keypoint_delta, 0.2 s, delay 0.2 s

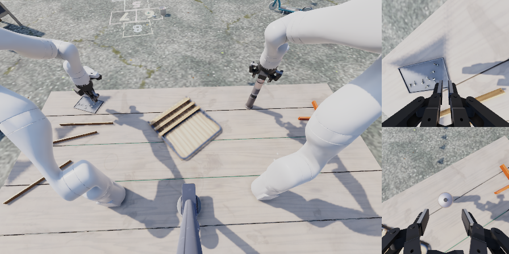R 334 558 618, 20 91 37, 88 0 -47, 63. L -542 725 633, -10 99 6, 85 12 -52, 10. Camera 811, 0 85 52, 100 0 0

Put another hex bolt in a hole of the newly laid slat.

L461521503495499504495498503
